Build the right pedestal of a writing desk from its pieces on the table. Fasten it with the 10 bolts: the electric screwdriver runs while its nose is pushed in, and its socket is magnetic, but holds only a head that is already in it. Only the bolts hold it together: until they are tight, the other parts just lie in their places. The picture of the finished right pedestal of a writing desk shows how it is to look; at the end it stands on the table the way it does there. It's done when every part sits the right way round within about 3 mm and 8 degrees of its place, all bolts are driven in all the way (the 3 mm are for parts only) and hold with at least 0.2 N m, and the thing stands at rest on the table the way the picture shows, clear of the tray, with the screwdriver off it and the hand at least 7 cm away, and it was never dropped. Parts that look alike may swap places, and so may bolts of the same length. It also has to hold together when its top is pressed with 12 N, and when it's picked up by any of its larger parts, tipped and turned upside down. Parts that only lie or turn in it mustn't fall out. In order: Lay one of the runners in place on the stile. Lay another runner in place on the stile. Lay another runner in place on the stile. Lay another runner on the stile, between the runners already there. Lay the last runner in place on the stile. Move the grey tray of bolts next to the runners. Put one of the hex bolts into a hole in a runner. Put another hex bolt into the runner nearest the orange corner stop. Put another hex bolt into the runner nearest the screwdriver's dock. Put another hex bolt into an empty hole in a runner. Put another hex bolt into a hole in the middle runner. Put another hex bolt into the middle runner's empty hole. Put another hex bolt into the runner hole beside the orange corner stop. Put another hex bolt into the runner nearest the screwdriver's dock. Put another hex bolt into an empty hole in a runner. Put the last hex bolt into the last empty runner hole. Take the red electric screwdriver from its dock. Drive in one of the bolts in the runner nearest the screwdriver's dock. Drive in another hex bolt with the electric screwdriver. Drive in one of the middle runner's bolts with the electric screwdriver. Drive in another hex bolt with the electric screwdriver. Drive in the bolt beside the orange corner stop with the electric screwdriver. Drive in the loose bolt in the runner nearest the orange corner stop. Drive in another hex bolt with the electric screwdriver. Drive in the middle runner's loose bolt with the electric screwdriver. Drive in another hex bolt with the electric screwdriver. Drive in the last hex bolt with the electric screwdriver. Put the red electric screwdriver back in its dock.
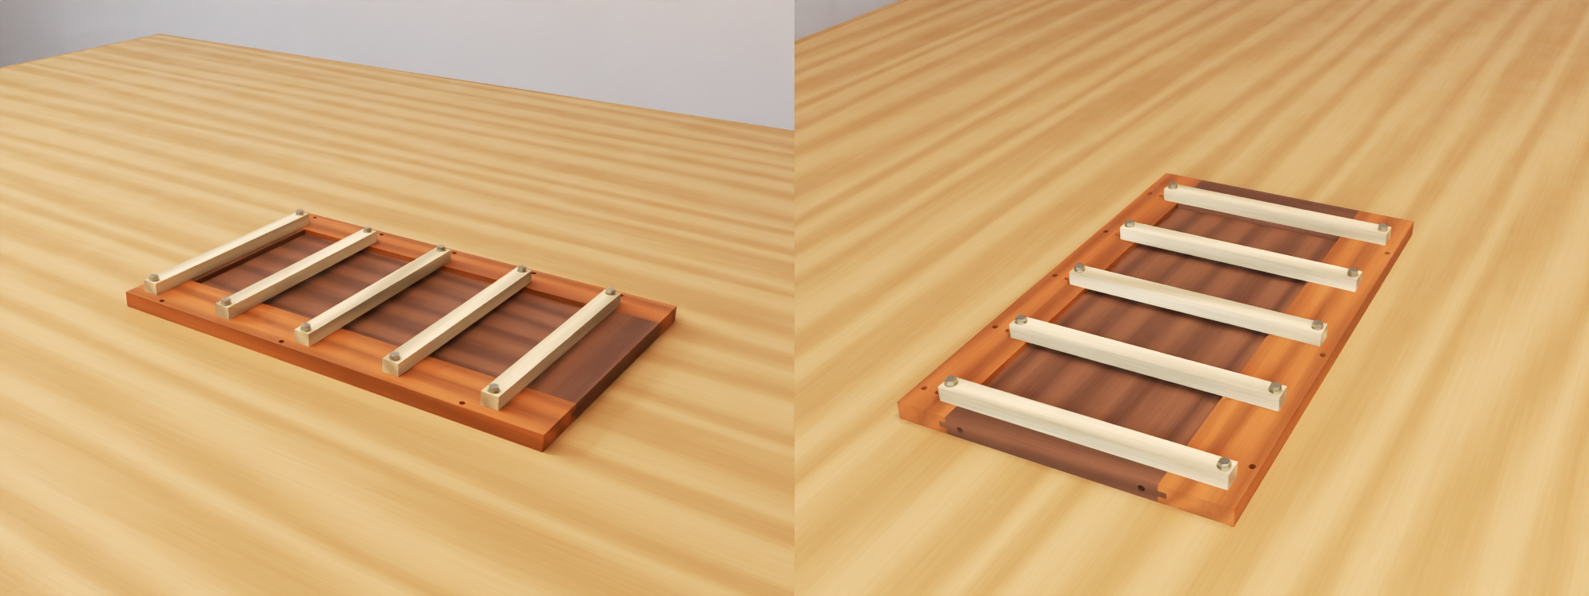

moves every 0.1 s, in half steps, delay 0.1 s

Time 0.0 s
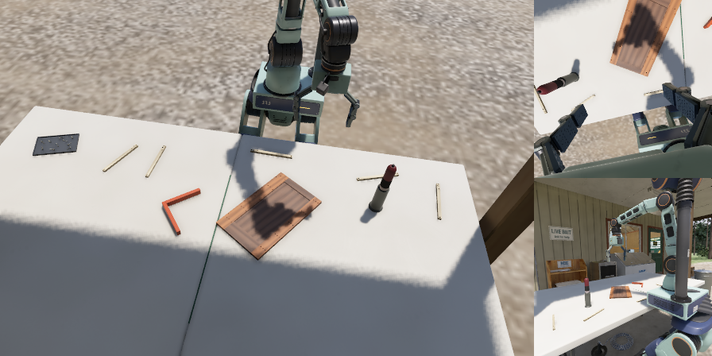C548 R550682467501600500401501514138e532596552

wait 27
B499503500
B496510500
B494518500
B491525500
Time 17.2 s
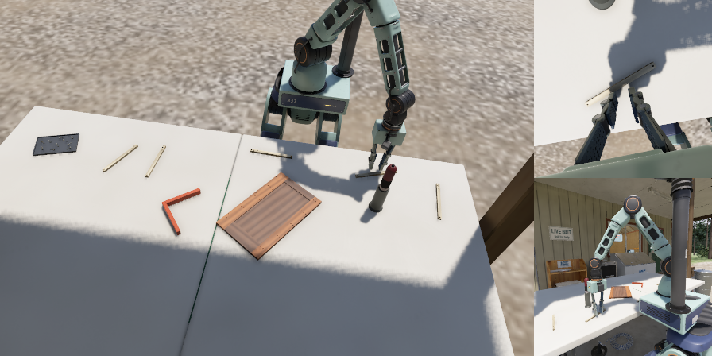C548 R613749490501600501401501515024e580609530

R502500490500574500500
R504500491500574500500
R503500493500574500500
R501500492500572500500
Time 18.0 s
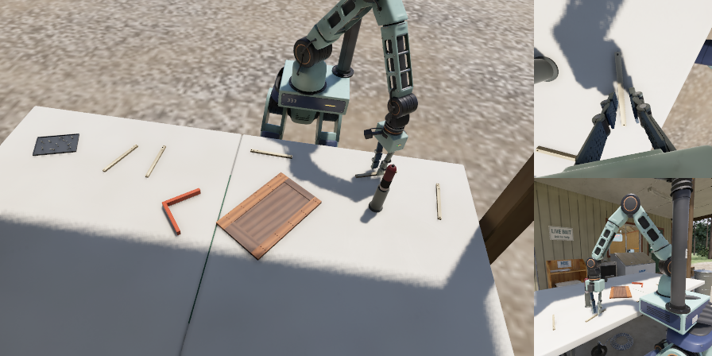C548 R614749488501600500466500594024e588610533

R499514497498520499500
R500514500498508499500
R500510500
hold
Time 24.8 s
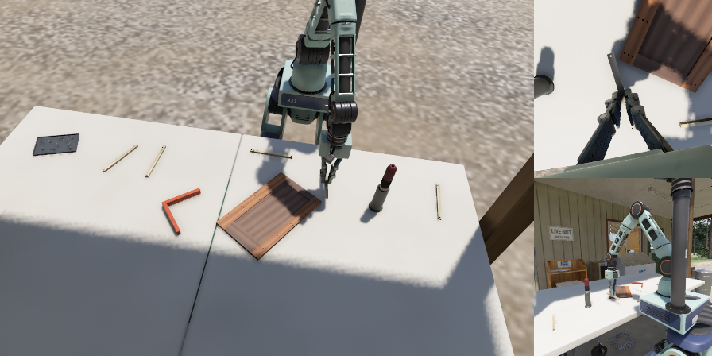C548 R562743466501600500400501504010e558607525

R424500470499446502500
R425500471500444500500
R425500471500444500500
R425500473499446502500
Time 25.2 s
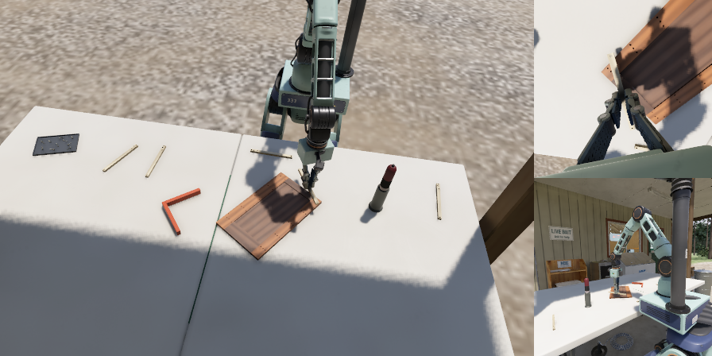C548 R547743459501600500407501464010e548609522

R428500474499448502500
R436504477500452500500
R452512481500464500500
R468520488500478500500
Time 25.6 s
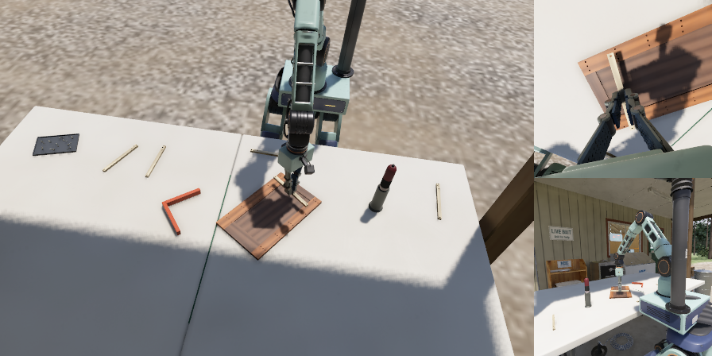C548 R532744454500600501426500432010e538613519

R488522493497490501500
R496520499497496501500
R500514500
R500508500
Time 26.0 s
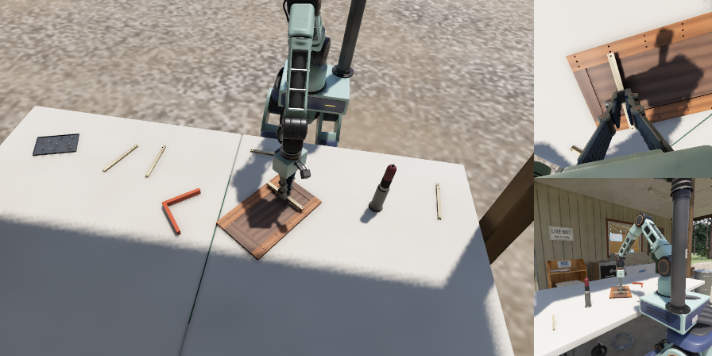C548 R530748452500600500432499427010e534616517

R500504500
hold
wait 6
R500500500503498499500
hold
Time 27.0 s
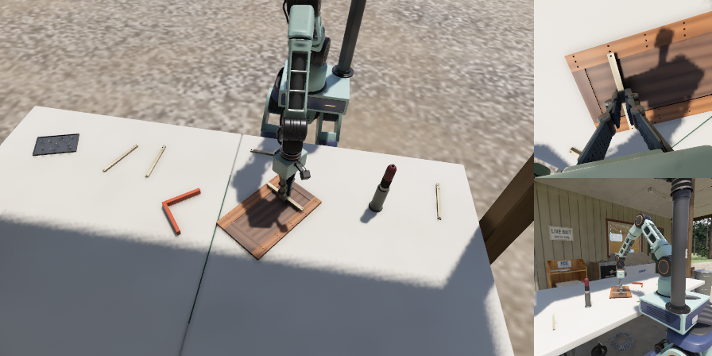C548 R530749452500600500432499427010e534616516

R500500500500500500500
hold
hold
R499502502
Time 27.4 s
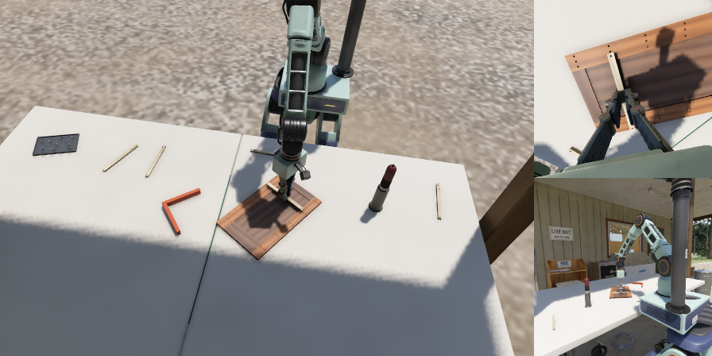C548 R530749452500600500432500427010e534616516

R499502502502500501500
R499504502
R502506501
R502506501
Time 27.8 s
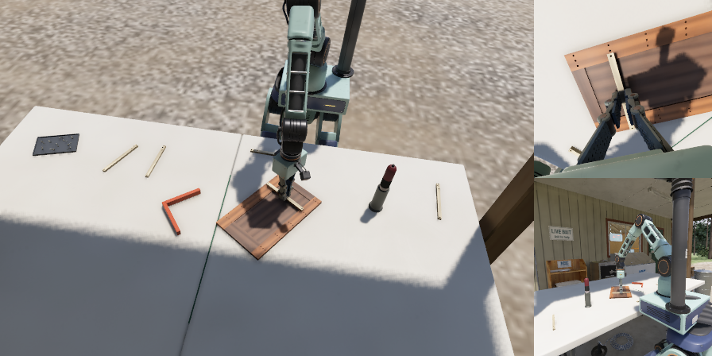C548 R530749453500600501432500427010e534617515

R500504500
hold
hold
R500502500
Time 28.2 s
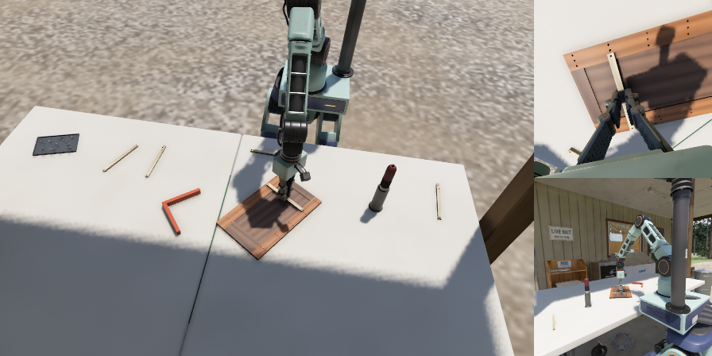C548 R530750453499600501432500427010e534617515

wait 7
R500502500500500500514
R500502500500500500508
hold
hold
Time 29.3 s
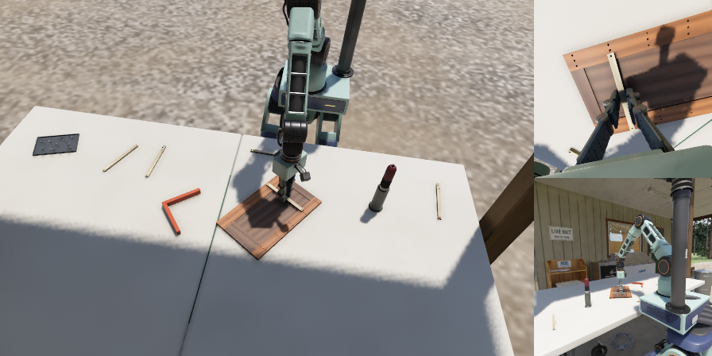C548 R530750453499600501432500427019e534617515

hold
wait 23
R500496500
R501490498
R496480500500502500500
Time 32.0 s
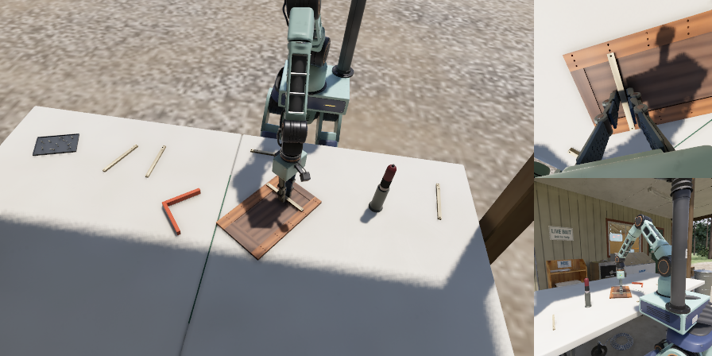C548 R530750453499600501432500427018e534617515

R488474504500508500500
R468474511500522500500
R448478518500536500506
R426486525500546500500
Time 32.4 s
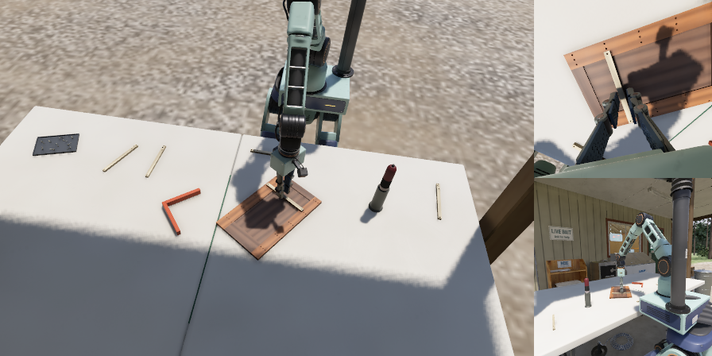C548 R526745454499600501427500432018e534615518

R415494531500554500500
R405500534500562500500
R406502532500562500500
R409502531500562500500
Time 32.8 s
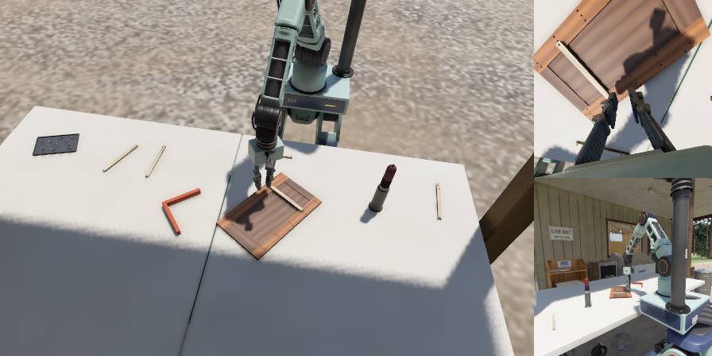C548 R508743460500600501406500466024e530613522

R407502535500562500500
R405500534500562500500
R407502530500562500500
R407500528500562500500
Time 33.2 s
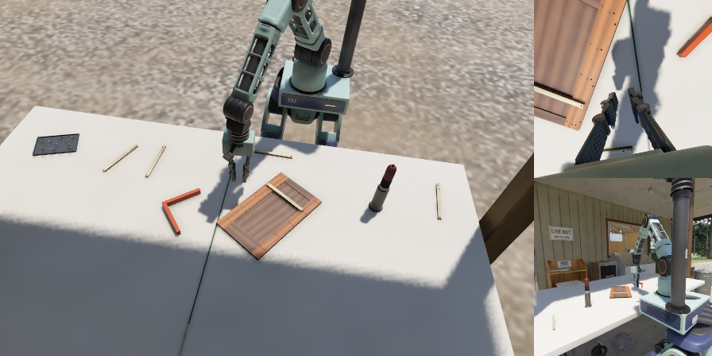C548 R487744468501600500401501512024e524615523

R405498530500560500500
R402500531501562503500
R404502531501562503500
R408502533500560500500
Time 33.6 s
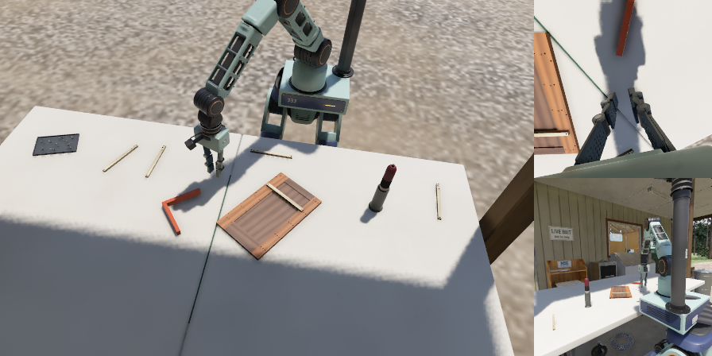C548 R466744475501600500417501556024e517619522

R407502535500562500500
R406500537499562502500
R410500534499560502500
R405498534499562502500
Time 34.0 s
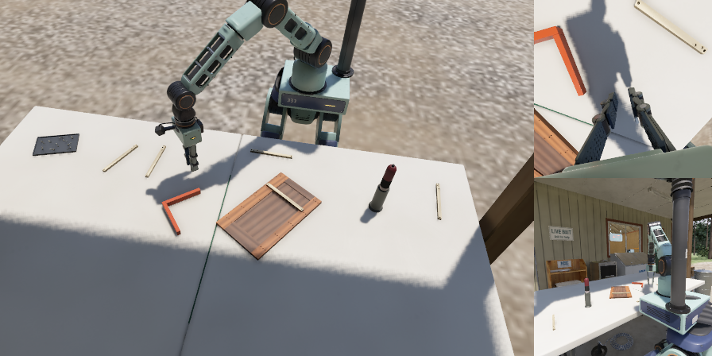C548 R446744483502600500451501587024e508625522

R407502530500562500500
R410502527502560501500
R417506526501554503500
R434510522499544502500
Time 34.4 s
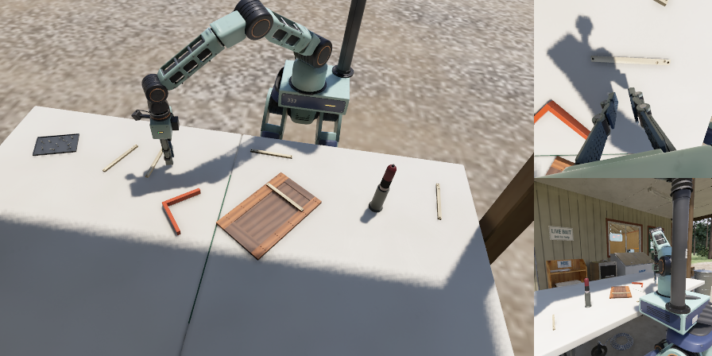C548 R426744490502600499496501600024e498635521

R452516518499530502500
R473518509499518502500
R490516503
R499508502
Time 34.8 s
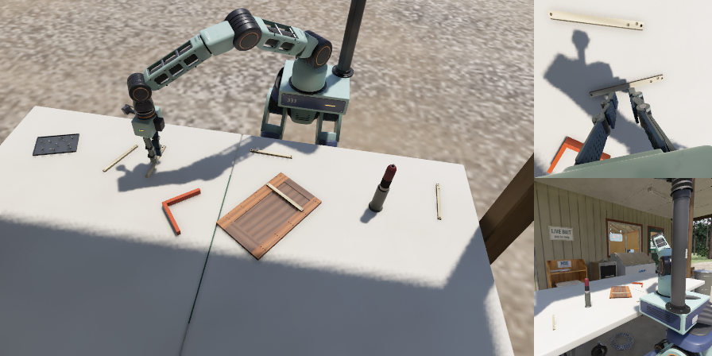C548 R416747494501600499521501598024e492643521

hold
hold
hold
hold
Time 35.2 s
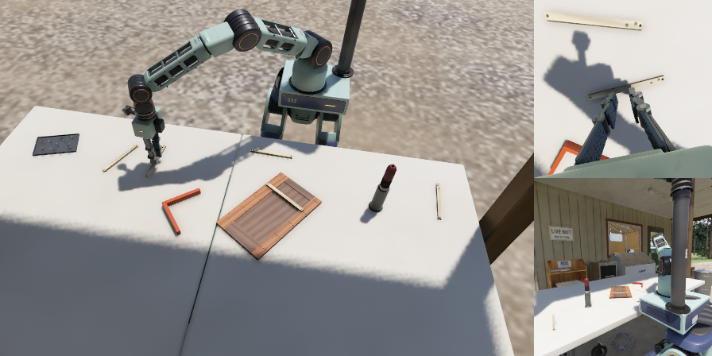C548 R416748494501600499521501598024e492643521

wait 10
R500502500
R502506501
R506508502
R508510501
R506510500
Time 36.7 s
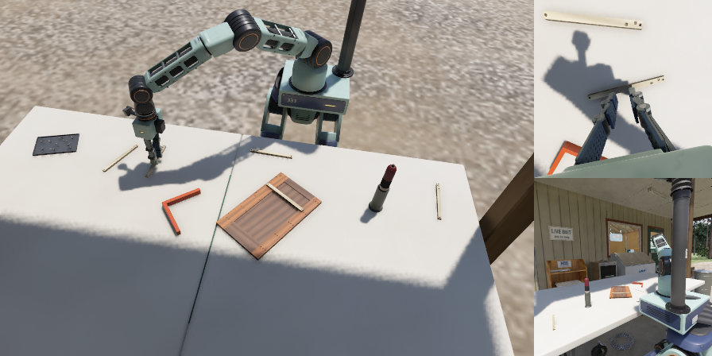C548 R416749494501600499521501598024e492643521

R503508499
R500508500
R500508500
R502506501
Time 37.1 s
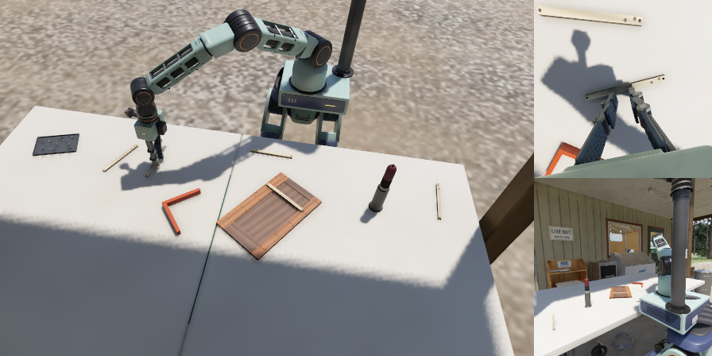C548 R417751494501600499521501598024e492643521

R504504500
R507504498
R511506498
R511506498
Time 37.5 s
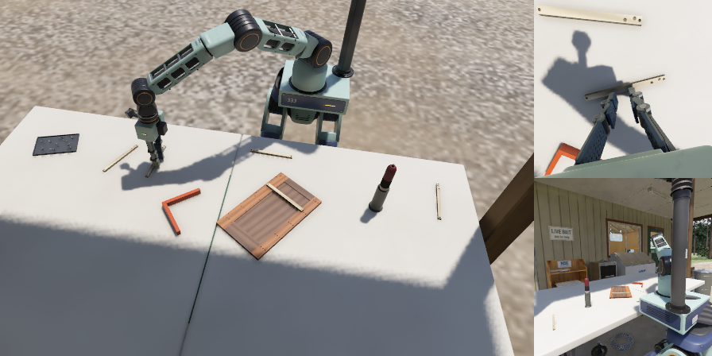C548 R417751494500600499521501598024e492643521

R510508497
R507508498
R506506500
R508504501
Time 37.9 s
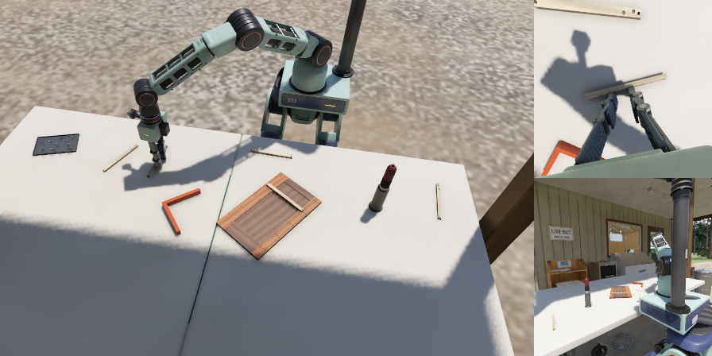C548 R419751494501600499521501598024e494642520

R509498499
R508498497
hold
R502500501
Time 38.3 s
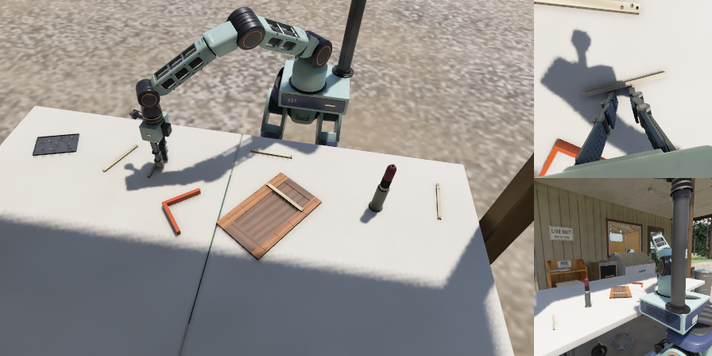C548 R421752494501600499521501598024e494641520

hold
hold
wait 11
R500498500
R500494500
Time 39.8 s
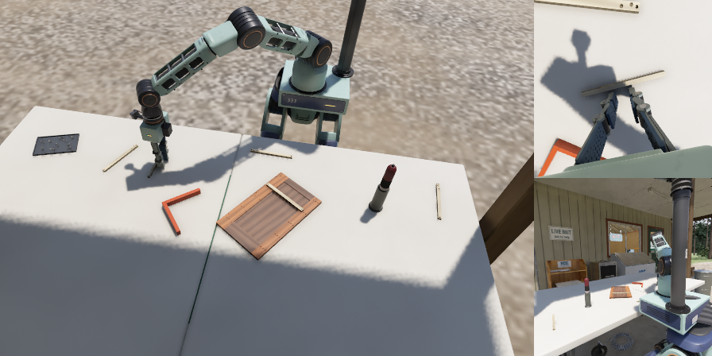C548 R421752494501600499521501598024e495641520

R497490501
R493488502
R490492505
R488496504
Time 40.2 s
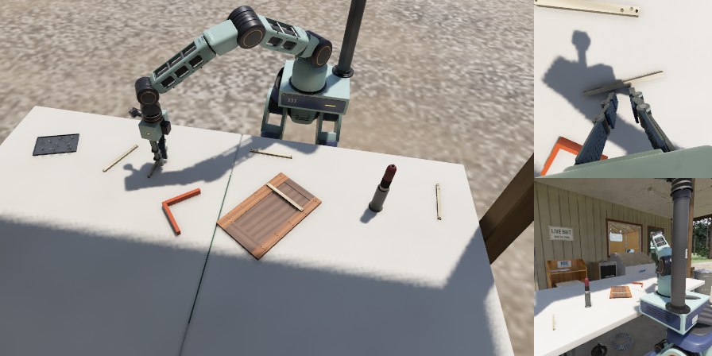C548 R420749494501600499521501598024e495640520

R489502502
R493506502
R497508501
R500506500
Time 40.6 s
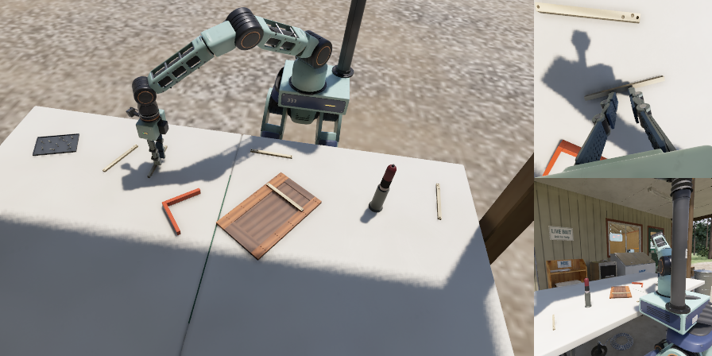C548 R418750494501600499521501598024e493642521

R503506499
R507504498
R511504498
R514504497
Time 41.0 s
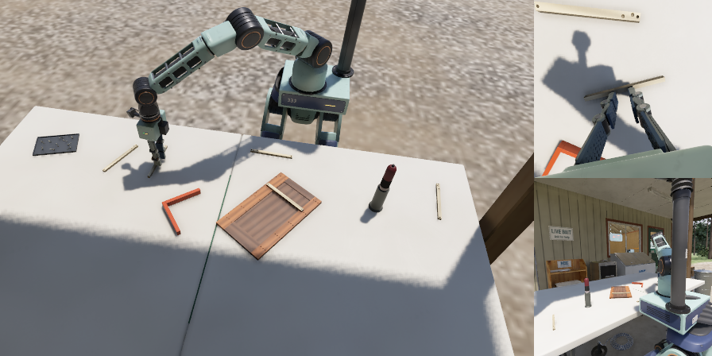C548 R419750494500600499521501598024e493642521

R511506498
R510506497500500500500
R510504497
R511500498
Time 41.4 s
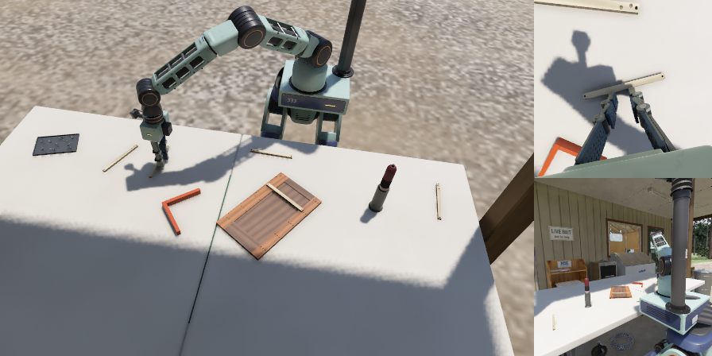C548 R421751494500600499521501598024e495640520

R510496497
hold
hold
hold
hold
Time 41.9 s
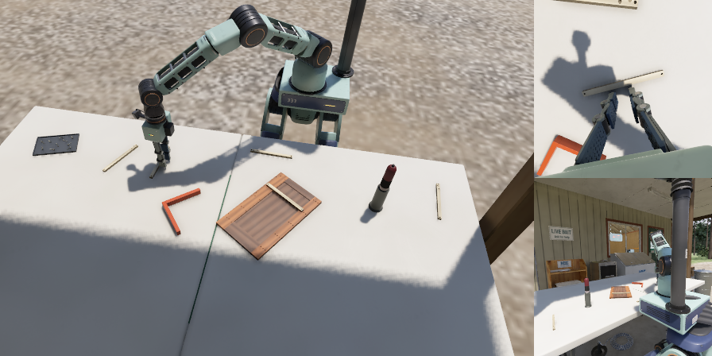C548 R423750493500600499521501598024e496639520

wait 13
R499498502500496500500
R497494501500490500500
R497494501500474500500
R496494500500456500500
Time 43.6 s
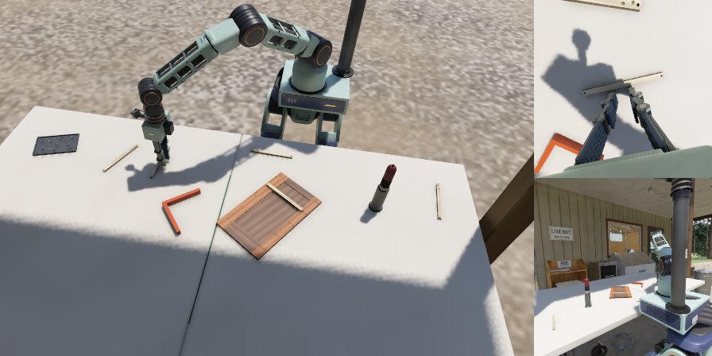C548 R422750494500600499515501599024e496639520

R495496502500440500500
R492498505500432500500
R492500503500426500500
R490500503500426500500
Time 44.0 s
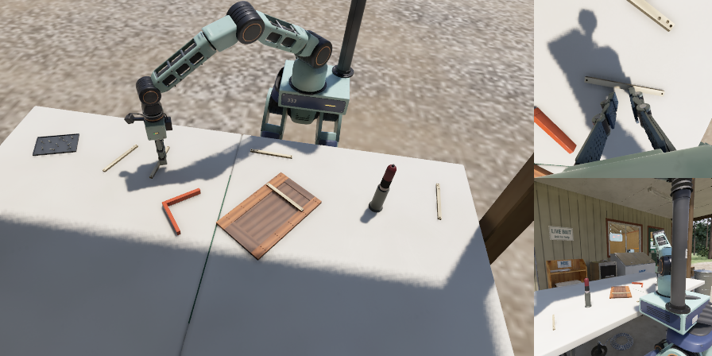C548 R421749494501600499469501595024e494638523

R491500501500426500500
R492500503500426500500
R493500502500426500500
R493500502500428500500
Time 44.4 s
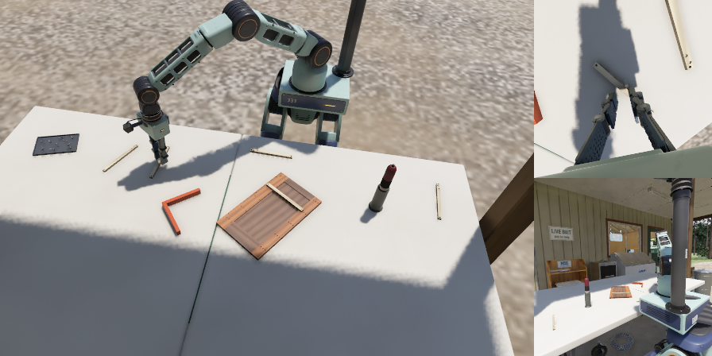C548 R419749493500600500423500564024e491639527

R492504503500436500500
R493506502500446500500
R495510502500466500500
R499516502500484500500
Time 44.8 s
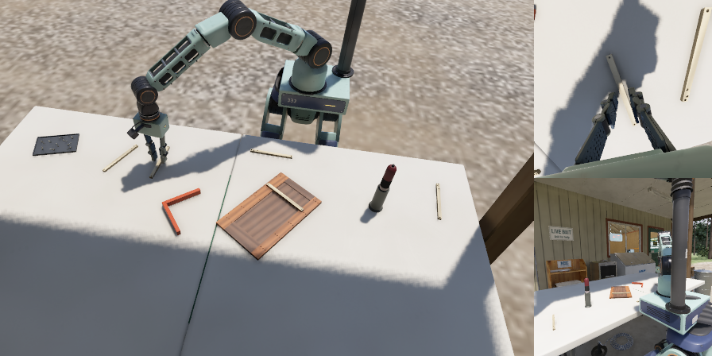C548 R417750493500600500403500524024e488639531

R501514503
R502510501
hold
R500502500
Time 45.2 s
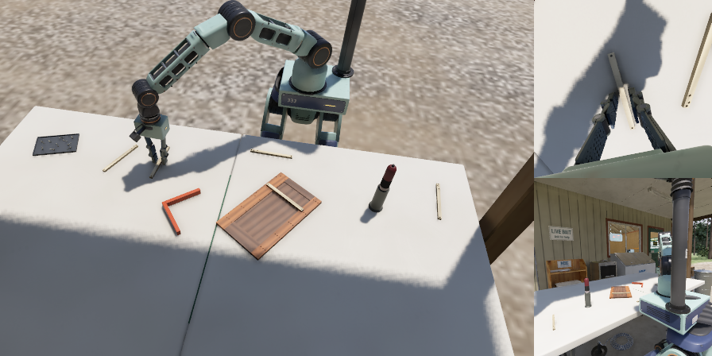C548 R417753493500600500402500521024e487641531

hold
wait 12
R500500500500500500476
hold
hold
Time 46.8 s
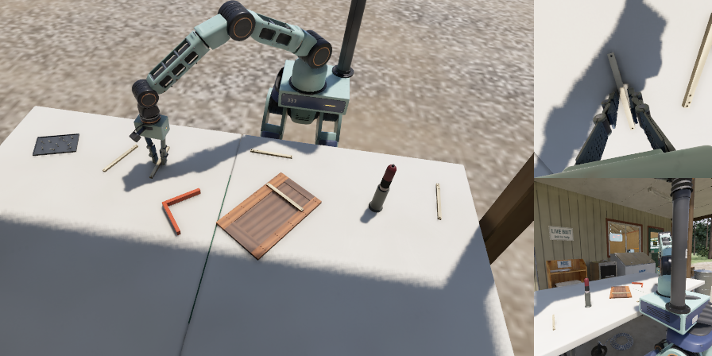C548 R417753493500600500402500521014e487641531

hold
hold
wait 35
R500498500
R500492500
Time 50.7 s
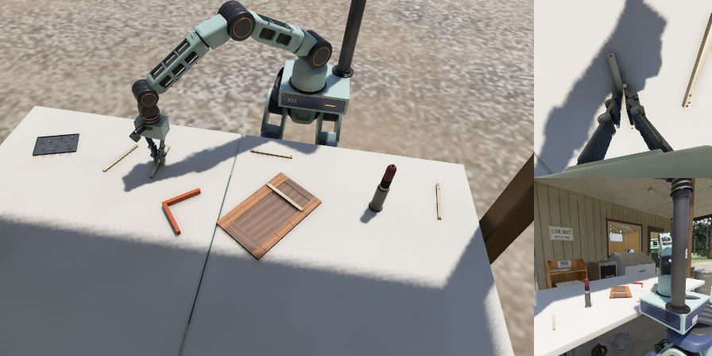C548 R417753493500600500402500521010e487641531

R501482498
R501470496
R510466491500496500500
R524468483500490500500
